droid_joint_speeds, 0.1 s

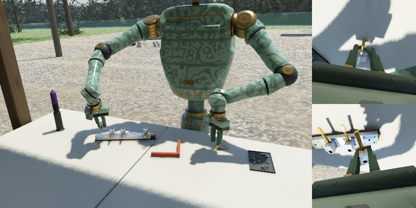R joints 65 46 -96 69 113 -95 23, 412 -384 93, -34 -9 -94, 49 -87 -9, 20. L joints 39 43 -83 109 69 -89 60, 301 184 52, 0 -1 -100, -58 -81 1, 28. Torso joints 433. Base. Camera 1300 366 618, -84 -41 -35, -42 91 -4

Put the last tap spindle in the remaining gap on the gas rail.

[-0.15, -0.10, -0.02, -0.25, -0.25, 0.25, 0.12, 1.00, 0.00, 0.00, 0.00, 0.01, 0.00, 0.00, 0.01, 0.75, 0.000, 0.000, 0.000, 0.00]
